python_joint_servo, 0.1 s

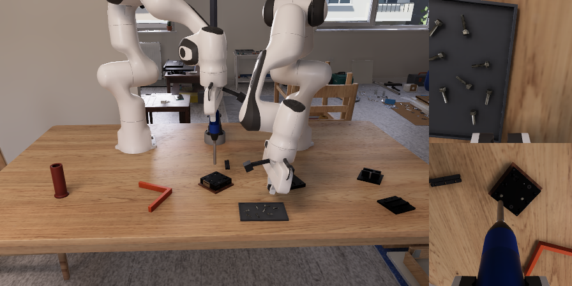R joints 27 -6 18 137 5 49 -38, 391 -15 257, -3 1 -100, 98 -17 -3, 35. L joints 28 25 -6 130 32 23 88, 558 163 64, 1 -19 -98, -100 -7 0, 10. Camera 1541 -49 631, -92 3 -38, 3 100 0
right.servo_j([0.474, -0.109, 0.322, 2.394, 0.088, 0.863, -0.661])
right.gripper.move(0.035)
left.servo_j([0.490, 0.442, -0.101, 2.277, 0.566, 0.405, 1.528])
left.gripper.move(0.010)

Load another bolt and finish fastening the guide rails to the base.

right.servo_j([0.474, -0.111, 0.322, 2.394, 0.089, 0.865, -0.663])
right.gripper.move(0.000)
left.servo_j([0.610, 0.502, -0.251, 2.207, 0.375, 0.455, 1.708])
